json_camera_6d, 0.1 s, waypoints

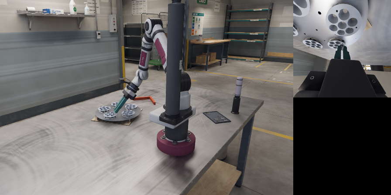R -168 71 1145, -59 81 5, 36 32 -87, 6. Camera 510, -1 -94 -33
{"arm": {"position": [-0.168, 0.071, 1.145], "rotation": [0.721, 0.497, 0.482, 0.363, 0.322, -0.875], "gripper": 0.006}}

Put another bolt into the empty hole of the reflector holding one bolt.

{"arm": {"position": [-0.167, 0.073, 1.146], "rotation": [0.721, 0.497, 0.483, 0.362, 0.323, -0.874], "gripper": 0.003}}
